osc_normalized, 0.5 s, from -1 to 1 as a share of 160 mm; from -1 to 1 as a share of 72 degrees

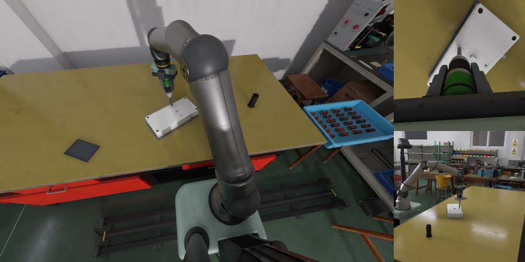R 598 197 191, 0 1 -100, -38 -92 0, 37. Base. Camera 3 139 643, 55 -9 -83, -16 -99 0

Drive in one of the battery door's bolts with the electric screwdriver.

[-0.003, -0.002, -0.063, -0.006, 0.000, 0.000, 0.98, 0.000, 0.000, 0.000]
